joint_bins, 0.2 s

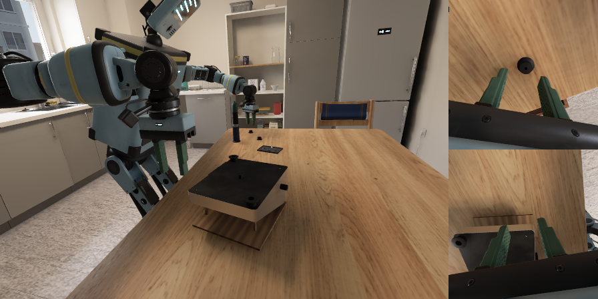R joints 119 87 -95 104 -89 91 -67, 404 -518 217, 0 1 -100, -100 10 0, 42. L joints 97 82 -97 98 85 -69 -113, 408 522 70, 0 0 -100, -77 64 0, 46. Torso joints 442. Base. Camera 652 -931 419, -27 90 -34, 96 27 -7

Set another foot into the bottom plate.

128 128 128 128 128 128 128 97 126 128 127 127 128 131 127 106 128 128 128 128
